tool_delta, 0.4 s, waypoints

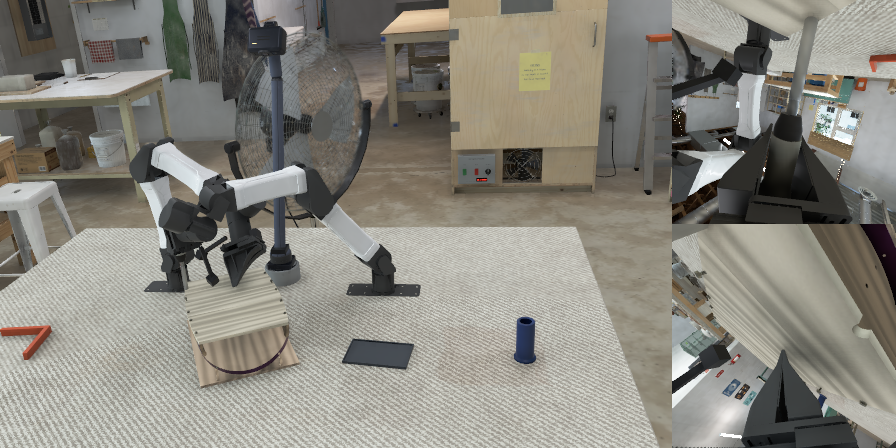R -312 724 1467, 18 68 -71, 30 65 70, 0. L -449 629 1492, -64 27 72, -75 -1 -66, 29. Camera 852, -3 37 93, 100 8 0

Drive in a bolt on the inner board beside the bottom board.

R500500500500500500500 L477502496500497507490
